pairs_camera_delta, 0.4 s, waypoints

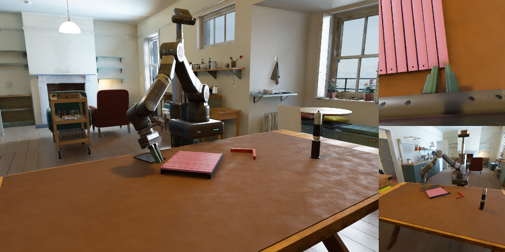R -132 149 1137, 42 91 0, -32 15 -94, 12. Base. Camera 415, -1 -98 -19

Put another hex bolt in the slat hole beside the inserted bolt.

position x=-28 y=-15 z=+45 rotation rx=+19.8 ry=+17.4 rz=-0.2 grip=+7 | base forward=+0 left=+0 turn_left=+0.0
